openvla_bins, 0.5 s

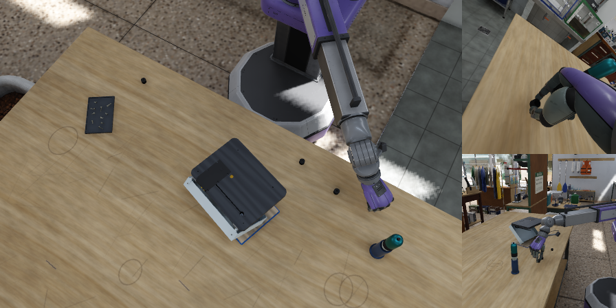R 446 146 1278, 2 38 93, 62 72 -31, 0, tips 15 35 122, 15 64 122, 6 34 78, -8 30 71, -17 31 63. Base. Camera 1300, -2 -39 -92

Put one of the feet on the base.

51 108 92 130 128 130 0 128 128 128 128 128 128 128 128 128 128 128 128 128 128 128 128 128 128
